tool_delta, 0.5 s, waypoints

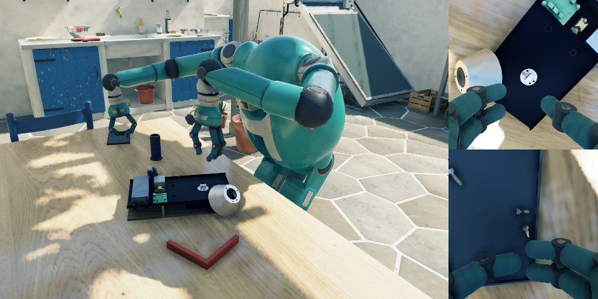R -425 566 1468, 16 99 1, 94 -16 29, 4, tips 0 -11 129, 12 10 130, -12 10 130. L -49 423 960, -6 100 -2, -75 -3 67, 35, tips 0 27 145, 12 -25 147, -12 -25 146. Base. Camera 590, 1 39 92, 100 -1 0

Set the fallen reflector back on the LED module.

R500500500500500500501t500500500i500499500m500499500 L500478504486495435501t500500500i500500500m500500500 B500500500
